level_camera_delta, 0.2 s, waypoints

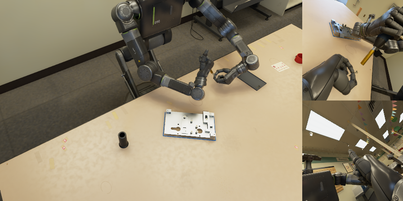R 253 803 1001, -33 -32 89, 77 -63 5, 0, tips 67 94 79, 21 34 70, 5 29 65, -11 25 61, -27 39 74. L 367 995 1019, -80 41 44, 35 -27 89, 0, tips 18 -38 106, 19 -52 108, 7 -44 69, -10 -41 61, -22 -40 56. Base. Camera 1057, 0 77 64, 100 0 0

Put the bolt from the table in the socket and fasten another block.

R500499501500500499500t498501501i500501496m500503493r500502495l500500497 L499498501505483508501t501499500i501502498m500500500r500500500l500500500 B500500500
